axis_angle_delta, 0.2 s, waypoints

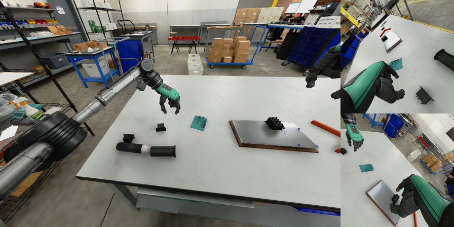R 497 -330 290, 0 0 -100, 97 26 0, 24, tips 15 20 124, 15 74 125, 7 44 74, -10 40 66, -21 40 59. L 624 64 89, -1 0 -100, 1 100 0, 22, tips 15 -21 124, 15 -73 126, 6 -43 74, -10 -40 66, -22 -40 60. Base. Head 6 25. Camera 207 14 428, 76 10 -64, 10 -99 -2

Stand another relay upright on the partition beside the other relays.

right position: 0.0 -0.3 -0.2; rotation: 0.88 0.18 -0.44 0.8; gripper: 2.3; thumb: 0.0 0.0 0.0; middle: 0.0 0.0 -0.1; ring: 0.0 0.0 0.0; little: -0.1 0.0 -0.1
left position: 0.1 -0.3 0.0; rotation: 0.69 -0.50 -0.52 0.1; gripper: 2.2; thumb: 0.0 0.0 0.0; index: 0.0 0.0 0.0; middle: 0.0 0.0 0.0; ring: 0.0 0.0 0.0; little: 0.0 0.0 -0.1
base: 0.0 2.3 0.0
